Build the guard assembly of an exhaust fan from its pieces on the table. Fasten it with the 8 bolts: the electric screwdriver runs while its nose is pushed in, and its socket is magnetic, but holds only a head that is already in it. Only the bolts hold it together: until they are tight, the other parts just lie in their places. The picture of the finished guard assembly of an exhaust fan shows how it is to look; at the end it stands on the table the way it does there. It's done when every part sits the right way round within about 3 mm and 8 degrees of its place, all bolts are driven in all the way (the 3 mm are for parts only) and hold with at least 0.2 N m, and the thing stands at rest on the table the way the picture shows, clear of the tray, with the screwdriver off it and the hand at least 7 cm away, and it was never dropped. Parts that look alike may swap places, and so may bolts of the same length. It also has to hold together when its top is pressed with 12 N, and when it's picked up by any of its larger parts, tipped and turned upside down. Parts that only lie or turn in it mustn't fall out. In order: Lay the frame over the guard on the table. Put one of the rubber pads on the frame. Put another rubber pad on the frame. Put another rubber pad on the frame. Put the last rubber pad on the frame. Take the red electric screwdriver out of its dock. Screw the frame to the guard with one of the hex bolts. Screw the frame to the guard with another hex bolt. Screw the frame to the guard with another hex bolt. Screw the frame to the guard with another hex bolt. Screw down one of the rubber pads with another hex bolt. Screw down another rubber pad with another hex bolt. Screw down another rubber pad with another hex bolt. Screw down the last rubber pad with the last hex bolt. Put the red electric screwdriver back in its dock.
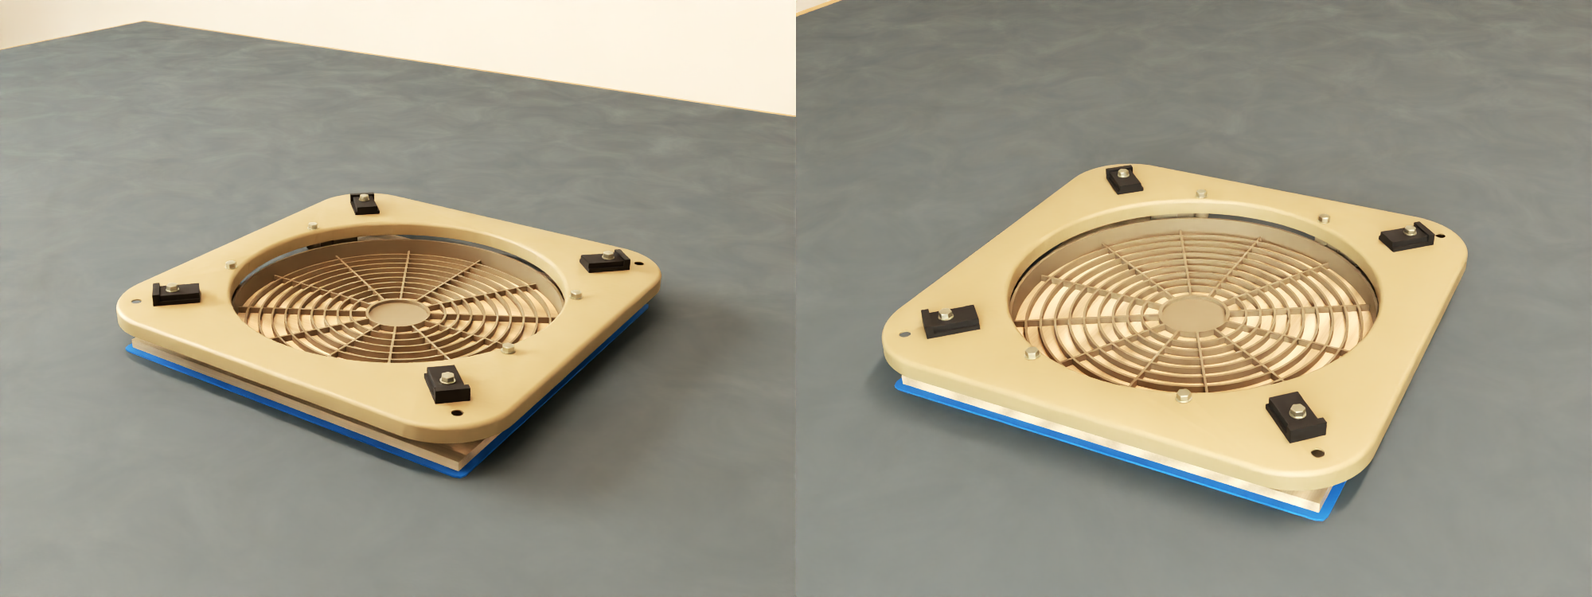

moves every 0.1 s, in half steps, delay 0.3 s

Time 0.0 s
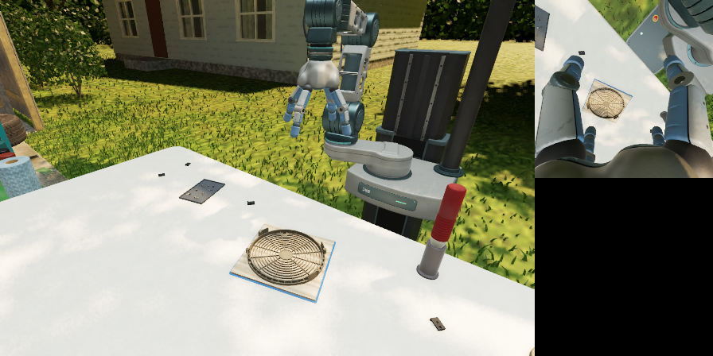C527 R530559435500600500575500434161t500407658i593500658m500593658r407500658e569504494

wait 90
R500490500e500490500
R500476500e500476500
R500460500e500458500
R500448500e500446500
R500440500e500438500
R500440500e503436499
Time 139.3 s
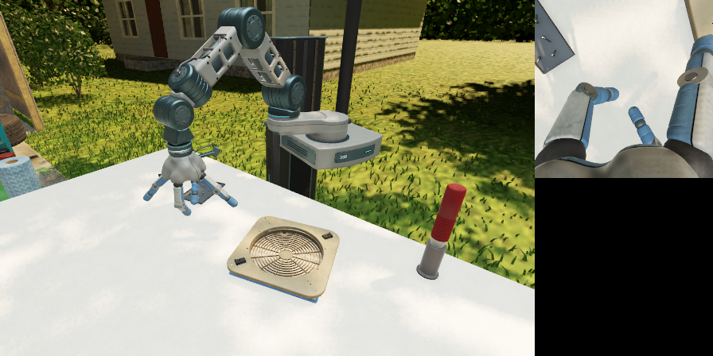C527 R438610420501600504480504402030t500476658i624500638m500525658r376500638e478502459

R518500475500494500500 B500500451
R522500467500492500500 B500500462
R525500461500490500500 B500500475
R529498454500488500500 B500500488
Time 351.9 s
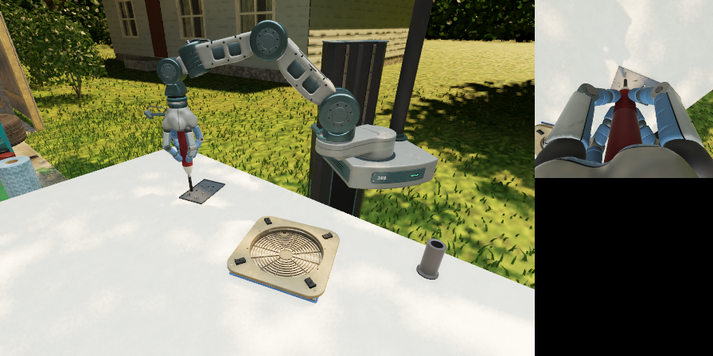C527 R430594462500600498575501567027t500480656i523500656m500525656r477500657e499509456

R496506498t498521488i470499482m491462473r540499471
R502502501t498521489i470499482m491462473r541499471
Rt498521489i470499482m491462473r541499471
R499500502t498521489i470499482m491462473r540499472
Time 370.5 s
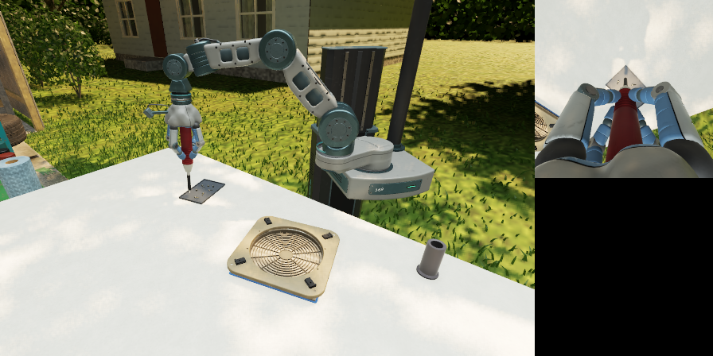C527 R430591461501600498541502591027t500480656i524500656m500525656r478500657e500518456

Rt499521488i462498473m495465478r539497472
Rt499521488i462498473m495465478r539497473
Rt499521488i462498473m495465478r539497473
Rt499521488i462498473m495465478r539497473
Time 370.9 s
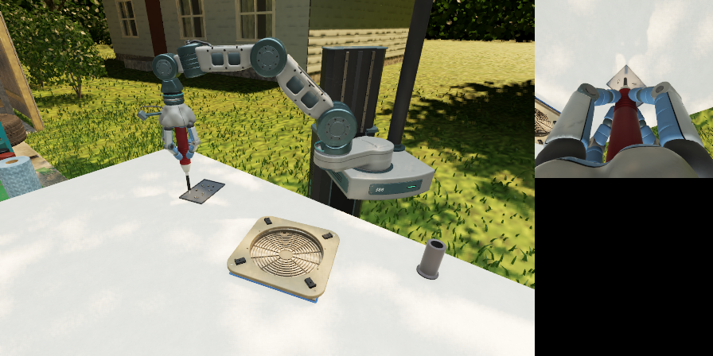C527 R429591461503600498541501591027t500480656i524500656m500525656r478500657e499519457

Rt499521488i462498473m495465478r539497473
Rt499521488i462498473m495465478r539497473
Rt499521488i462498473m495465478r539497473
Rt499521488i462498473m495465478r539497473
Rt499521488i462498473m495465478r539497473
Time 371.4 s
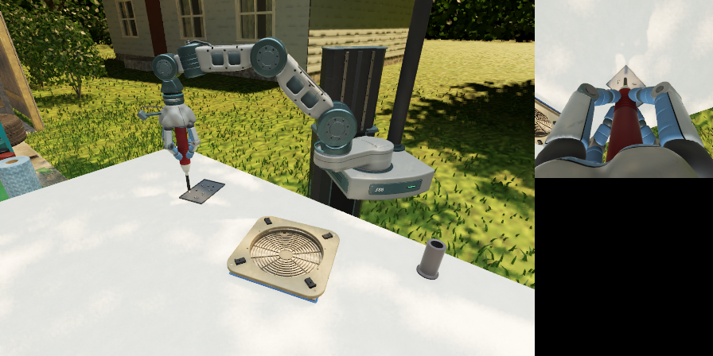C527 R429591461503600498541501591027t500480656i524500656m500525656r478500657e499519457

Rt499521489i462498473m495465478r539497473
Rt499521489i462498473m495465478r539497473
Rt499521489i462498473m495465478r539497473
Rt499521488i462497473m495465478r539497473
Rt499521488i461497473m495465478r539497473
Ri461497473m495465478r539497473
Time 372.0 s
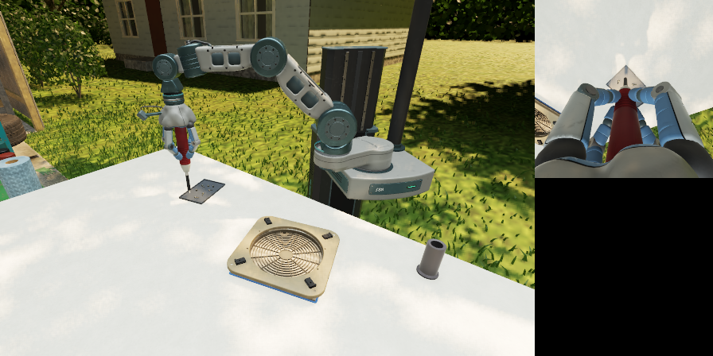C527 R429591461503600498541501591027t500480656i524500656m500525656r478500657e499519457

Ri461497473m495465478r539497473
Rt499521488i461497472m495465478r539497473
Rt499521488i461497472m495465478r539497473
Rt499521488i461497472m495465478r539497473
Rt499521488i461497472m495465478r539497473
Rt499521488i461497472m495465478r539497473
Rt499521488i461497472m495465478r539497473
Rt499521488i461497472m495465478r539497473
Rt499521489i461497472m495465478r539497473
Rt499521489i461497472m495465478r539497473
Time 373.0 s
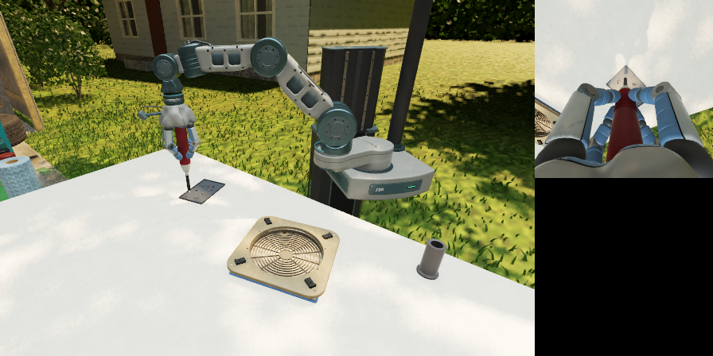C527 R429591461503600498541501591027t500480656i524500656m500525656r478500657e499519457

Rt499521489i461497472m495465478r539497473
Rt499521488i461497472m495465478r539497473
R502504501t499521488i461497472m495465478r539497473
R504512502t499521488i461497472m495465478r539497473
R504512502t499521489i461497472m495465478r539497473
Rt499521489i461497472m496465478r539497473
Rt499521489i461497472m496465478r539497473
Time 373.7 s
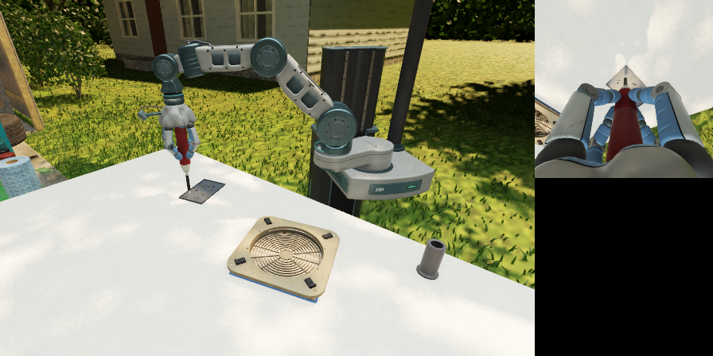C527 R430592461503600498541501591027t500480656i524500656m500525656r478500657e499519457

Ri461497472m496465478r539497473
Rt499521488i461497472m496465478r539497473
Ri461497472m496465478r539497473
Ri461497472m496465478r539497473
R500500500t499521489i461497472m496465478r539497473
R500504500t499521489i461497472m496465478r539497473
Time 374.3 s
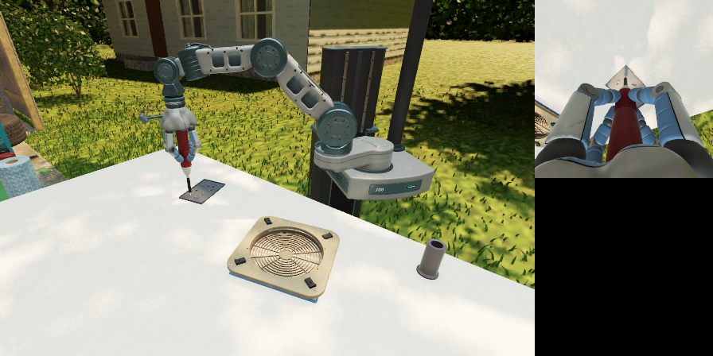C527 R430593461503600498541501591027t500480656i524500656m500525656r478500657e499519456

R500506500t499521489i461497472m496465478r539497473
R500496500i461497472m496465478r538497474
Ri461497472m496465478r538497474
Ri461497472m496465478r539497473
Ri461497472m496465478r539497473
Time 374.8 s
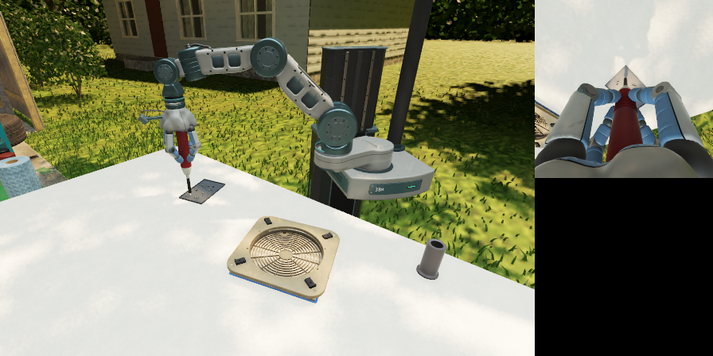C527 R430594461502600498541501591027t500480656i524500656m500525656r478500657e499519456

Ri461497472m496465478r539497473
Ri461497471m496465477r539497473
Ri461497471m496465477r539497473
Ri461497471m496465477r539497473
R504494497i461497472m496465478r538497474
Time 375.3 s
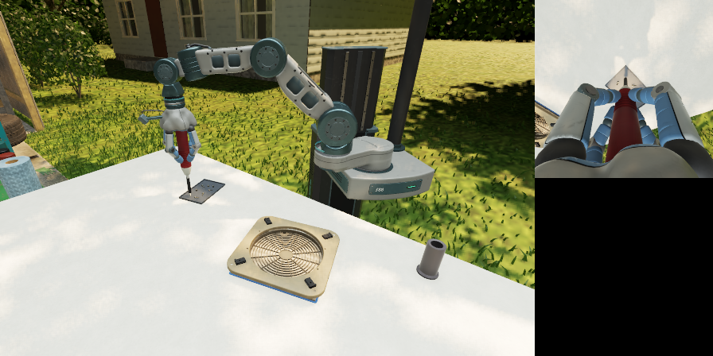C527 R430594461503600498541501591027t500480656i524500656m500525656r478500657e499519456

R516484486i461497472m496465478r538497474
R533470472i461497471m496465478r539497473
R549456456500496500500i461497471m496465478r539497473
R559452445500490500500i461497471m496465478r539497473
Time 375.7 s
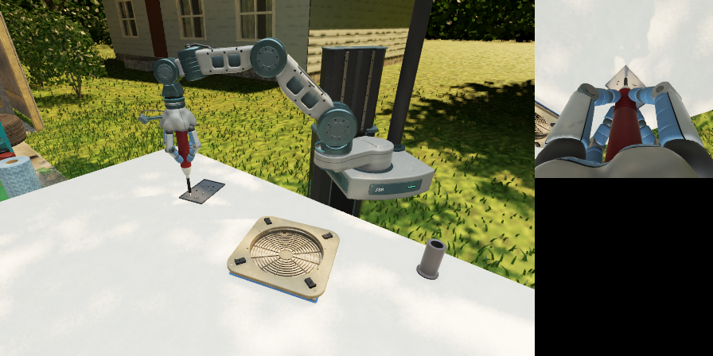C527 R430593461503600498541501591027t500480656i524500656m500525656r478500657e501518456

R566458435502478501500i461497472m496465478r538497474
R572470429502466501500i461497472m496465478r538497474
R572484428500456500500i461497471m496465478r539497473
R572492429501450498500i461497471m496465478r539497473
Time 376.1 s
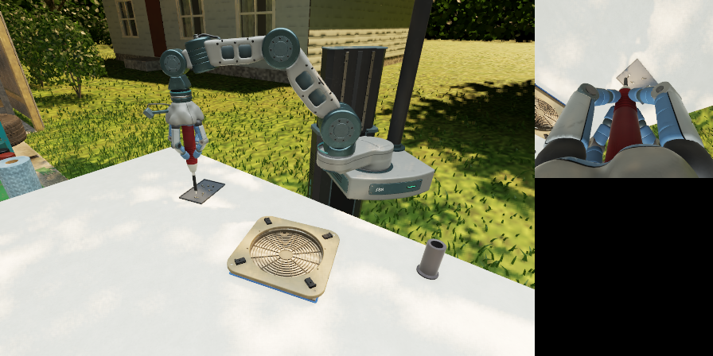C527 R440585451502600498536501593027t500480656i524500656m500525656r478500657e512510448

R572496429503446499500i460497471m496465478r538497473
R575498427503444499500i460497471m496465478r538497473
R575498427501446498500i460497471m496465478r538497473
R574496428501446498500i460497471m496465478r538497473
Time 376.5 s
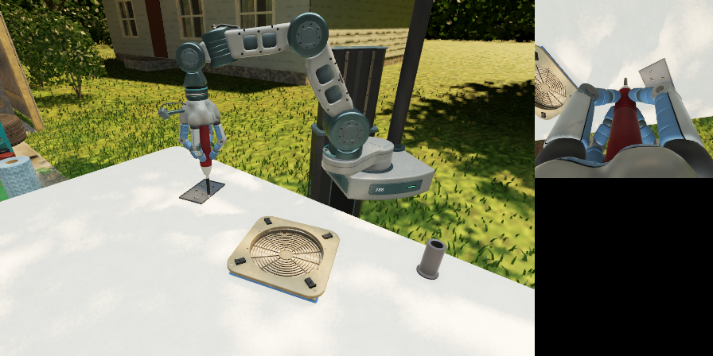C527 R455583437502600499504501600027t500480656i524500656m500525656r478500657e527504440

R574496428500446500500i460497471m496465478r538497473
R576496429500446500500i460497471m496465478r538497474
R577496432501446498500i460497471m496465478r538497474
R570496436501450498500i460497471m496465478r538497474
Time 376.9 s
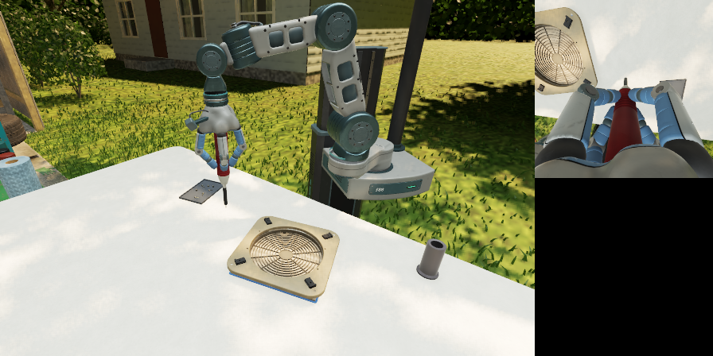C527 R471583422502600501465500594027t500480656i524500656m500525656r478500657e540500434

R558498442501458498500i460497471m496465478r538497474
R543502457501470498500i460497471m496465478r538497474
R525508475501482498500i460497471m496465478r538497474
R514510487501490498500i460497471m497465478r538497474
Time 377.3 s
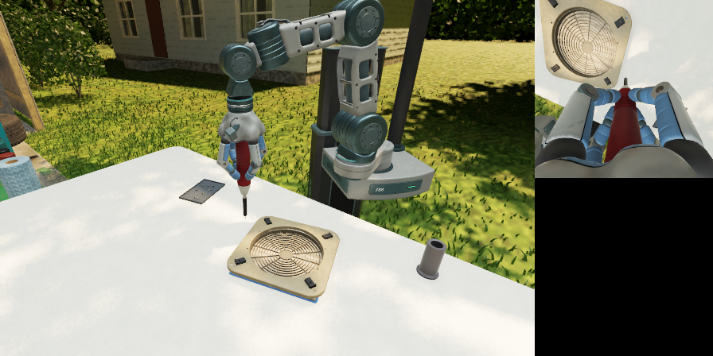C527 R486583408501600502433499575027t500480656i524500656m500525656r478500657e551499431

R507510495i460497471m497465478r538497474
R504508497i460497471m497465478r538497474
R503506499i460497471m497465478r538497474
Ri460497471m497465478r538497474
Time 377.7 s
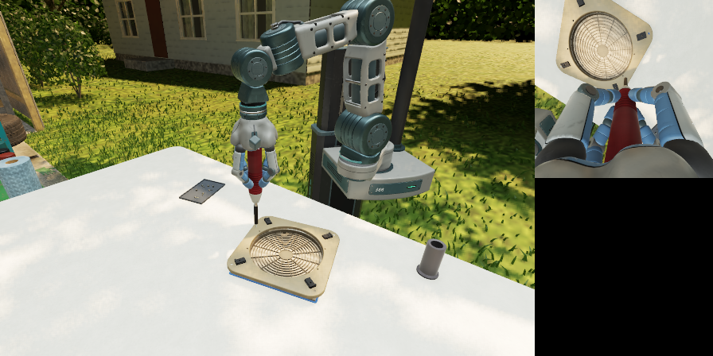C527 R491585403502600503424499566027t500480656i524500656m500525656r478500657e552499430

Ri460497471m497465478r538497474
Ri460497471m497465478r538497474
Ri460497471m497465478r538497474
Ri460497471m497465478r538497474
